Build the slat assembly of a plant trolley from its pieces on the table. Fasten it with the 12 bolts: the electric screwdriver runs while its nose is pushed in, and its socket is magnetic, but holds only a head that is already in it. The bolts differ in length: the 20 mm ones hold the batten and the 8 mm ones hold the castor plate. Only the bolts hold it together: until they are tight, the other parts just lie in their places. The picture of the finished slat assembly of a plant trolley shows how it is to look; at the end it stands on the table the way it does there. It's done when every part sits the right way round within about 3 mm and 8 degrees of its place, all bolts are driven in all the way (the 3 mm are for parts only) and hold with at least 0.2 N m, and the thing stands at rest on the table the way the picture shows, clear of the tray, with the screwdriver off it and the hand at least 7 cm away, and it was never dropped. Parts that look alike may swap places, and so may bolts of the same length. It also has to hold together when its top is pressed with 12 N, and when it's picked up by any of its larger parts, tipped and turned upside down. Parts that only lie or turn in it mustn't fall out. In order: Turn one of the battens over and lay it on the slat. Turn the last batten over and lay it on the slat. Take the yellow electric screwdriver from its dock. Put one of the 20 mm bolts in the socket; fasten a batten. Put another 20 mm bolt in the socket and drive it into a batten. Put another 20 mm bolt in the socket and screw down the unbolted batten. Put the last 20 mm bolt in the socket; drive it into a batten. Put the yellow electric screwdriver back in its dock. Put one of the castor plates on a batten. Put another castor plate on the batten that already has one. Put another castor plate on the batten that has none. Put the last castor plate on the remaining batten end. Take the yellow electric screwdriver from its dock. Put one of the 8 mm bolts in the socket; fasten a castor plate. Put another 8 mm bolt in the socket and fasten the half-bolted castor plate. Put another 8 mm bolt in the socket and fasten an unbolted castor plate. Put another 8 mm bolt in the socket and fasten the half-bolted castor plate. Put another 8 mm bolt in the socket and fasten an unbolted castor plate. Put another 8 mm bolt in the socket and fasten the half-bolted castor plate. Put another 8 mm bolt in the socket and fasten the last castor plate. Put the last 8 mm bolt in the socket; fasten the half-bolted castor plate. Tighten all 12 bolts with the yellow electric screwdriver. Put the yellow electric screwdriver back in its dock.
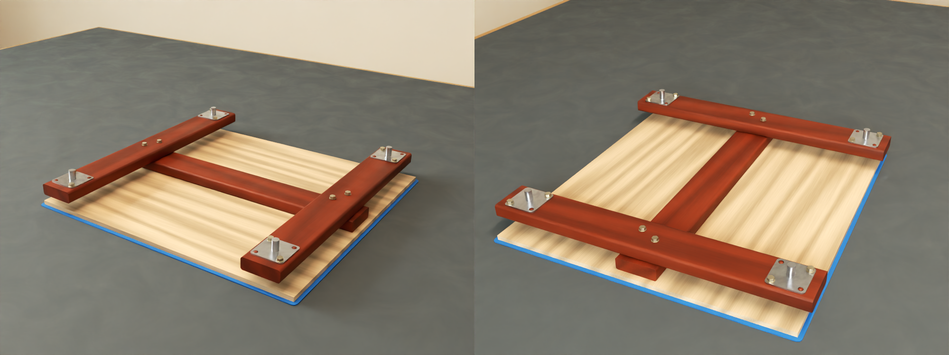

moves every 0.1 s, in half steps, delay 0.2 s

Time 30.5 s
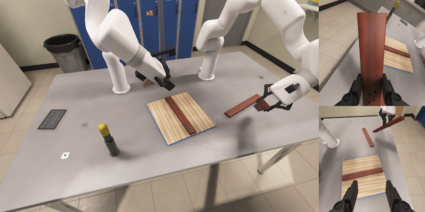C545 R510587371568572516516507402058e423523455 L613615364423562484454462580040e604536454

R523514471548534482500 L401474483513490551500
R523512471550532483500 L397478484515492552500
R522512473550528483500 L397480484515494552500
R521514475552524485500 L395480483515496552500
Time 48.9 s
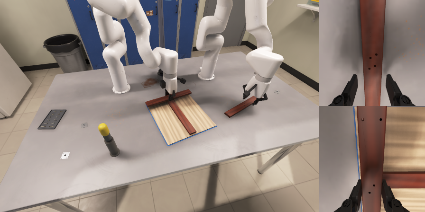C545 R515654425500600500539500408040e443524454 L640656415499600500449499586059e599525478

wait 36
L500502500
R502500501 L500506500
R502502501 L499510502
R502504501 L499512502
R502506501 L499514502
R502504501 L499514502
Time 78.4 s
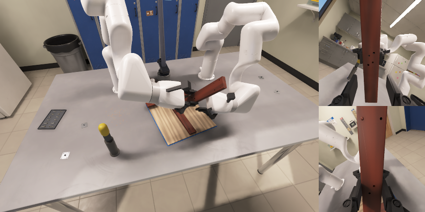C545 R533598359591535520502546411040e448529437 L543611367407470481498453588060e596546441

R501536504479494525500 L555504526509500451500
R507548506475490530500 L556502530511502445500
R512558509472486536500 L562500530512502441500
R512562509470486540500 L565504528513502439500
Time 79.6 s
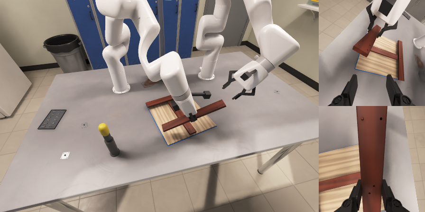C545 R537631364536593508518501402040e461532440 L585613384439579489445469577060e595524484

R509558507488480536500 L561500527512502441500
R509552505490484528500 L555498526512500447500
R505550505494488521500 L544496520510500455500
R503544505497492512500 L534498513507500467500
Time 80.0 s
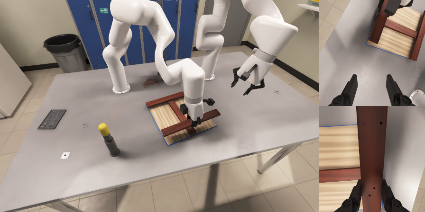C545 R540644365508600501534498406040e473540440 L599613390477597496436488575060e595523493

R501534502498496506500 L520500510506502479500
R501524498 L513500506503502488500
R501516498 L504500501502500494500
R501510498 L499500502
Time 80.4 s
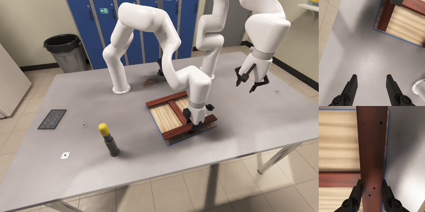C545 R541653366499600499539500408040e480545440 L606612393498600500434499575060e594523495

hold
L500500500
R500498500
R500500500
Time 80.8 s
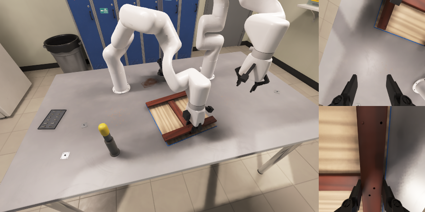C545 R541655366500600499539500408040e481546439 L606612393499600500434499575060e594523495

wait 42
R502500501
R504500501
R506502502
hold
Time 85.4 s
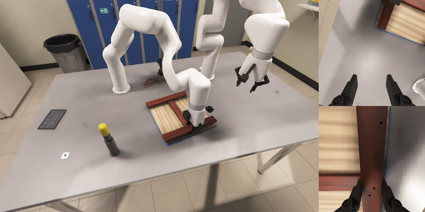C545 R541655366500600499539500408040e481546439 L606612393499600500434499575060e594523495

R502502501
R502502501
R502504501
R500504500
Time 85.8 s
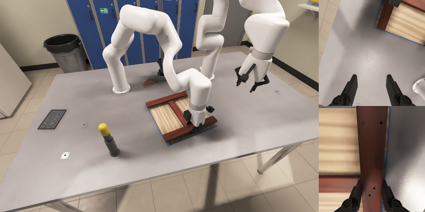C545 R542655366500600499539500408040e481547439 L606612393499600500434499575060e594523495

hold
hold
hold
hold
hold
hold
R500504500
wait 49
R500504500500500500518
hold
hold
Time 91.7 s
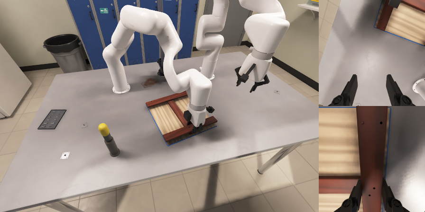C545 R542656366499600500539500408040e481547439 L606612393499600500434499575060e594523495

hold
hold
R500498500
hold
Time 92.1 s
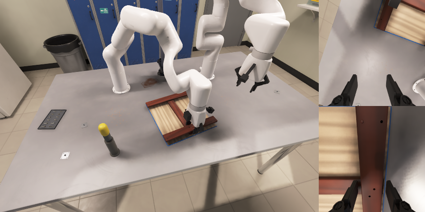C545 R542656366499600500539500408058e481548438 L606612393499600500434499575060e594523495

R500496500
R500492500
R500482500e497494510
R498470499
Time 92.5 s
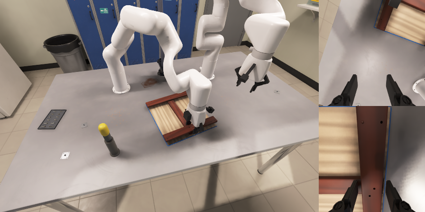C545 R542656366499600500539500408058e481547438 L606612393499600500434499575060e594523495

R491460495501502504500
R477452487503506511500
R457456482505510518500
R439460473507516527492
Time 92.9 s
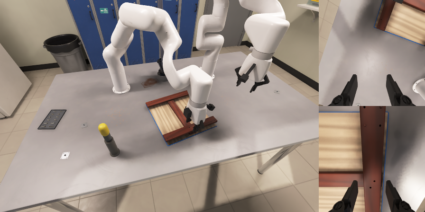C545 R541650365498600500538500408058e480545440 L606612393499600500434499575060e594523495

R420470466509520536500
R407474462509524542500e523536471
R400478458508524546500
R398474455507524550500
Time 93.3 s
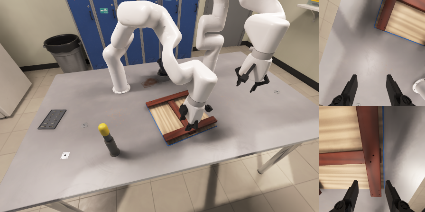C545 R529641360480598505528511404052e480546437 L606612393499600500434499575060e594523495

R400476458505522549500
R397476459503522551500
R396476457500522552500
R402478456499518549500e511580445
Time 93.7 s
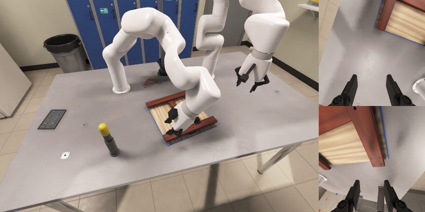C545 R508636351451586515505520402050e484556429 L606612393499600500434499575060e594523495

R404478457498516551500
R403480459496516551500
R401480460494514550500
R402480465495512548500
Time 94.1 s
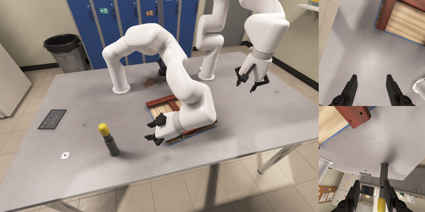C545 R486631342426563523484517403050e486571418 L606612393499600500434499575060e594523495

R414486474497508543500
R420492480497506534500
R437498489498502522500
R447502498498502514500
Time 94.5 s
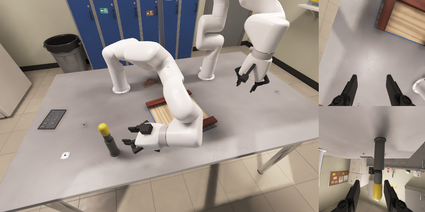C545 R466627334411536529471506404050e483584409 L606612393499600500434499575060e594523495

R468504504e512492516
R484506504
R491504502
R494500500
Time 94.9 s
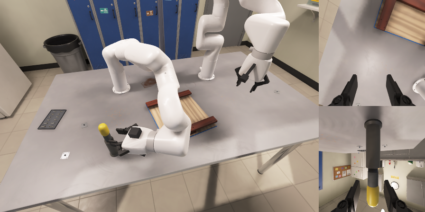C545 R455627333408526531468501405050e484584410 L606612393499600500434499575060e594523495

hold
hold
R500500500
hold
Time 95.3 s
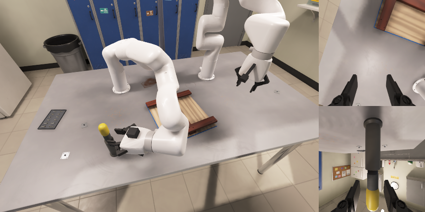C545 R453628333408526530469501405050e485583411 L606612393499600500434499575060e594523495

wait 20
R498500501
R489502501
R481506503
R471508507
R470508510
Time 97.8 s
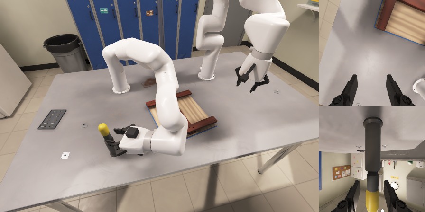C545 R452628334408526530469501405050e485582411 L606612393499600500434499575060e594523495

R473506507
R482504505500500500460
R489502503500500500460
R494502500500500500460
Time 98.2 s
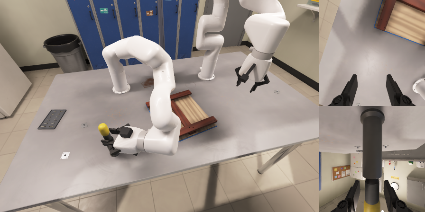C545 R446630335408526530469501405050e486579413 L606612393499600500434499575060e594523495

R498500499500500500460
R500500500500500500464
hold
hold
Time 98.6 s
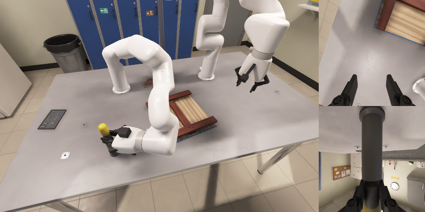C545 R445630336408526530469501405029e486578414 L606612393499600500434499575060e594523495

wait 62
R500498500
R500494500
R500486500
R500474500
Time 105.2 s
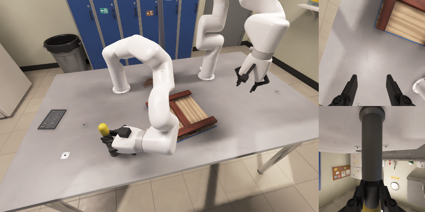C545 R445630336408526530469501405029e486578414 L606612393499600500434499575060e594523495

R500460500 L496498499500498500496
R500448500 L488496497500496500500
R500440500 L472490495500492500500
R500434500 L457480490500486500500
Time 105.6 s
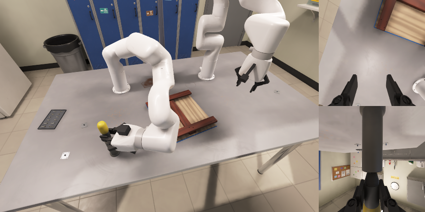C545 R445625336408526530469501405029e486576415 L606612393499600500434499575060e594523495

R500432500 L442470486500478500500
R502428501e497482510 L428464482500472500500
R507430506498504499500 L416464481501470498500
R513442514499510498500 L410462481501466498500
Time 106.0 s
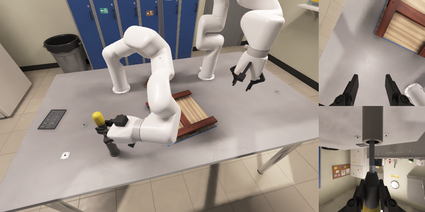C545 R445611336408526530469501405029e484570416 L597608391499600500426499567056e593523495

R520460526497520497500 L408460481500466500500
R533478540495530495500 L406456480500466500500
R546494552495540495500 L404454480500468500500
R555508563496548493500 L404458480502466501500
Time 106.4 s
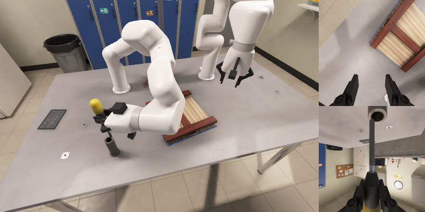C545 R448599339411529536462500407029e483567416 L578600387500600500411500547056e591523492

R560518568496554493500 L407460476502466501500
R562520569496556493500 L407464476500466500500
R562524569498556493500 L407462476500466500500
R565522566499556496500 L408460479500466500500
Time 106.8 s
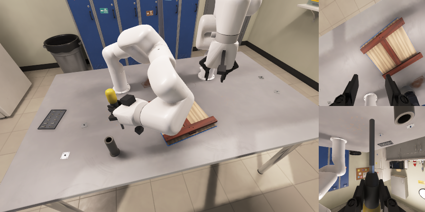C545 R459599351428535560435498424029e478573407 L557590382500600500403500523056e588524484

R571520557499556496500 L412464480500468500500
R575516543501556496500 L415470485502472501500
R585514532501556496500 L427480488502474501500
R587512516504556495500 L442494490500480500500
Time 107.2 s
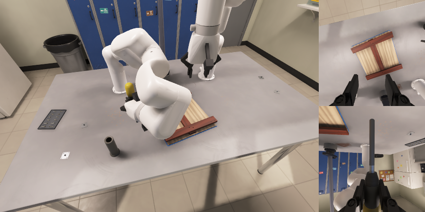C545 R474604364458539582411499455029e472575402 L537582377500600499400500497056e584527473

R590510504505556495500 L463510492500486500500
R592514498509558496500e502488507 L481524495500492500500
R596514499509556496500 L492524498
R596514497509556496500 L496522501
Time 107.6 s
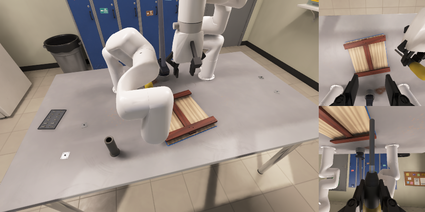C545 R492607368494537593400501494029e468573400 L524580375500600500402500481056e579530465

R587512501511550497500 L500514500
R575512508511542499500 L502508501
R560510515509532498500e529474539
R545504517505522497500 L500502500
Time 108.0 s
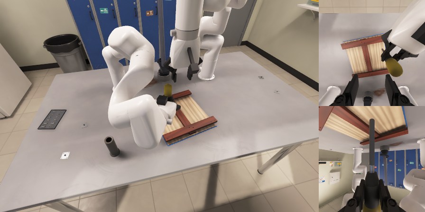C545 R511610368530530590405502531029e472568405 L523585375500600500402500480056e579530465

R532502519502512499500
R518500517
R511500513500502500500
R506500508
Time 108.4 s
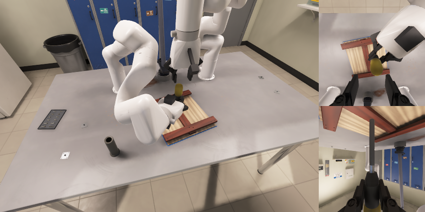C545 R521611372545526585412501547029e477564412 L523585375500600500402500480056e579530465

R503498505
hold
hold
hold
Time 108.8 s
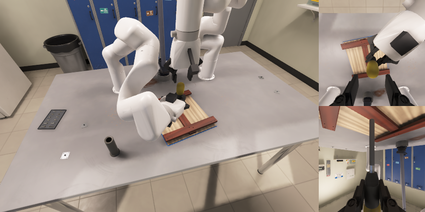C545 R523611374546526585412501547029e478562415 L523585375500600500402500480056e579530465

hold
hold
R500500500
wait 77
L500506500
L500516500
L500526500
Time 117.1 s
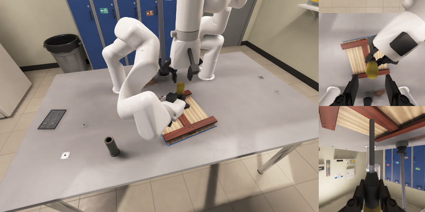C545 R523611374546526585412501547029e478562415 L523585375500600500402500480056e579530465

L499532502
L499536502
L500536500498498499500
L500532500
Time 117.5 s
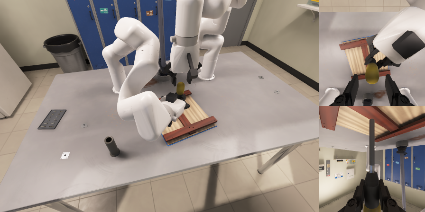C545 R523611374546526585412501547029e478562415 L523590375500600500402500480056e579530465

L498530499
L498524499
L500518500499502502460
L500510500499502502460
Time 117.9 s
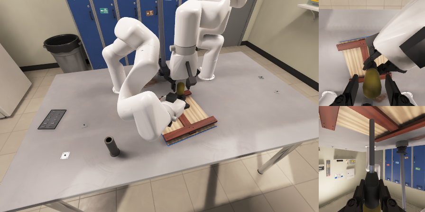C545 R523611374546526585412501547029e478562415 L522598375500600499402500479056e579530465

L500504500500500500460
L499502502500500500460
L500502500500500500460
L500500500
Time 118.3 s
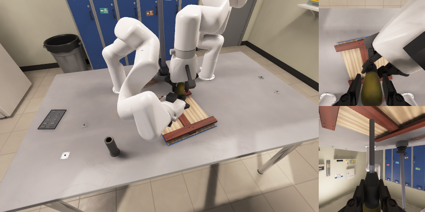C545 R523611374546526585412501547029e478562415 L522600375500600499402500480041e579530465

hold
hold
hold
hold
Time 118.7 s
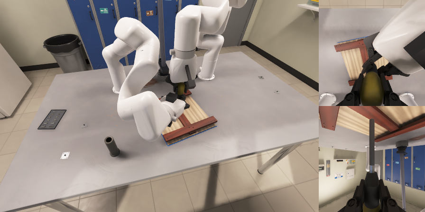C545 R523611374546526585412501547029e478562415 L522600375500600499402500480035e579530465

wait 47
R500500500500500500519
hold
hold
hold
hold
hold
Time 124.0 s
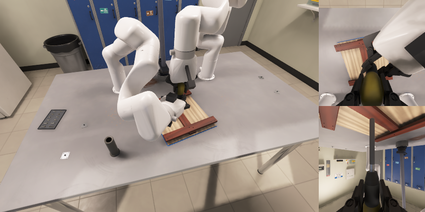C545 R523611374546526585412501547038e478562415 L522601375500600499402500480035e579530465

R499500498
R498498493
R494496486
R489494478
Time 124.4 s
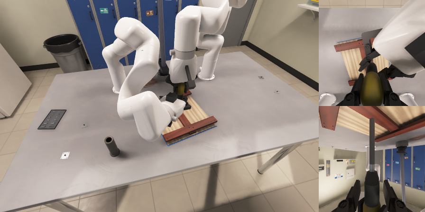C545 R523611374546526585412501547048e478562414 L522601375500600499402500480035e579530465

R481492470
R470490465499500498500
R456490465493498496500
R440492475487496494500e485500488
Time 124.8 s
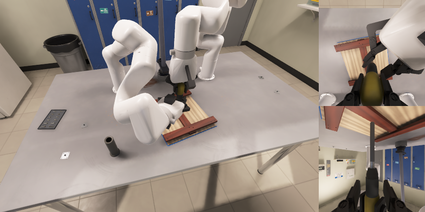C545 R520610369546526585412501547049e475564411 L522601375500600499402500480035e579530465

R428496489481494493460
R415504501478494490500
R408504512474492489500
R402506517472488488500e505468528
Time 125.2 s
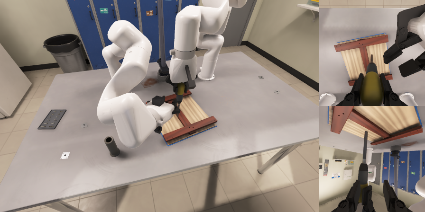C545 R508608364545532583411509545049e472564408 L522601375500600499402500480035e579530465

R400508518470486488500
R397508519470486490500e500468529
R395508519469486492500
R397510519470484490500
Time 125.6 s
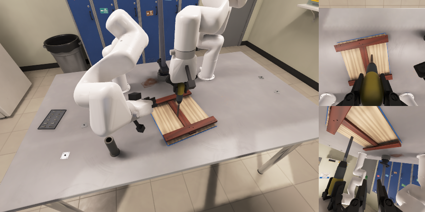C545 R487610367543544578410526535017e472556413 L522601375500600499402500480035e579530465

R397512519472482490500e491470525
R396510517471482492500
R396508517471482494500e487472523
R398508518472480495500
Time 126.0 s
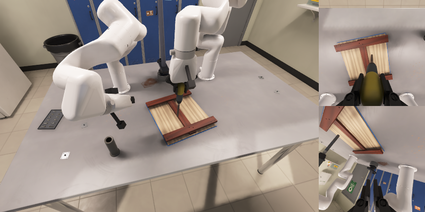C545 R465612371540557571410540518007e470549419 L522601375500600499402500480035e579530465

R403510521473478493500
R398512517472480495500e482474522
R396514515472480495500
R398518516474478495500
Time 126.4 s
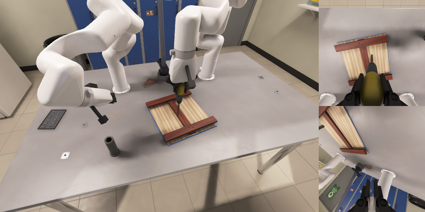C545 R442613375535569563412547497007e466542424 L522601375500600499402500480035e579530465

R396520515474478497500e478482513
R399526514474476497500
R401528514473476499500e479486509
R401530514473476499500
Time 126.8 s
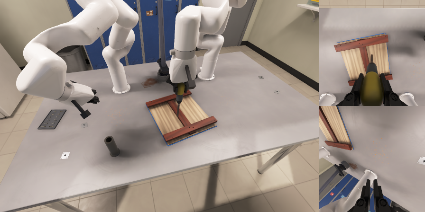C545 R420617379530579553416549475007e460538427 L522601375500600499402500480035e579530465

R403532513475476499500
R400532516475476499500e468488502
R403532515475474501500
R403530515477474502500
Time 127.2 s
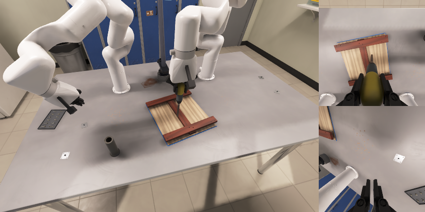C545 R399623382523587543424544452007e454534427 L522601375500600499402499480035e579530465

R400532516477474502500e459490499
R400532516476474504500
R398534518476474506500
R399532514478474506500e452496493
